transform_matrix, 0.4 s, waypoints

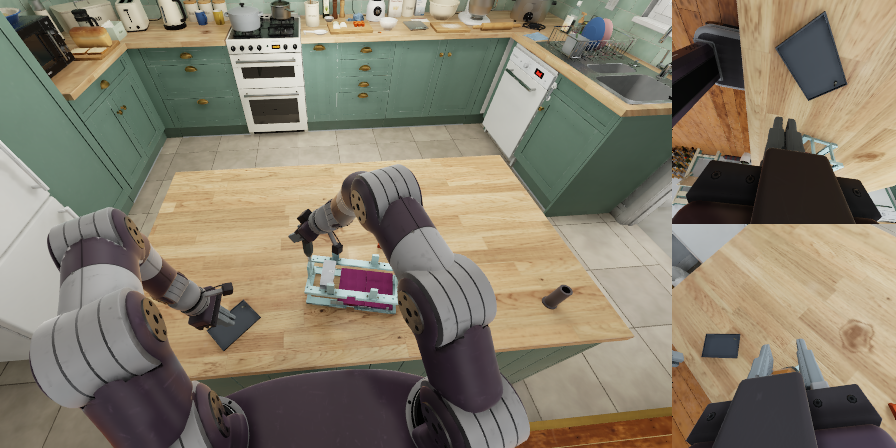R 574 62 264, 38 52 -77, 81 -59 -1, 35. L 363 270 153, 0 -33 -94, 100 0 0, 6. Base. Camera 20 -5 953, 64 -6 -76, -9 -100 0
right matrix: 0.459 0.805 0.376 0.574 0.615 -0.593 0.519 0.062 0.641 -0.007 -0.767 0.264; gripper: 0.035
left matrix: 0.001 1.000 0.001 0.363 0.945 0.000 -0.328 0.270 -0.328 0.001 -0.945 0.153; gripper: 0.006
base: 0.000 0.000 0.000

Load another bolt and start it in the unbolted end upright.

right matrix: 0.460 0.806 0.373 0.574 0.616 -0.592 0.520 0.061 0.640 -0.009 -0.769 0.266; gripper: 0.025
left matrix: 0.001 1.000 0.001 0.364 0.945 0.000 -0.328 0.270 -0.328 0.001 -0.945 0.153; gripper: 0.007
